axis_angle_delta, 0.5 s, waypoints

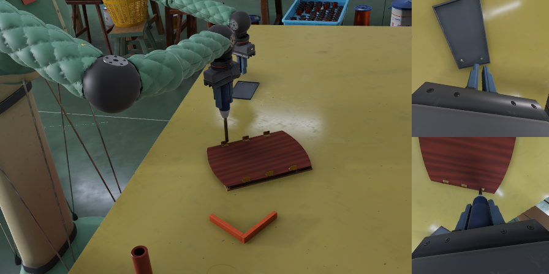R 670 85 949, -1 3 -100, -54 -84 -2, 36. L 614 583 823, 0 0 -100, -87 49 0, 9. Camera 1040 -1172 1655, -28 80 -54, 96 28 -9

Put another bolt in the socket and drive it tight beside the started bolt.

right position: -0.2 0.3 -0.3; gripper: 0.0
left position: 0.0 0.0 0.0; gripper: 1.0
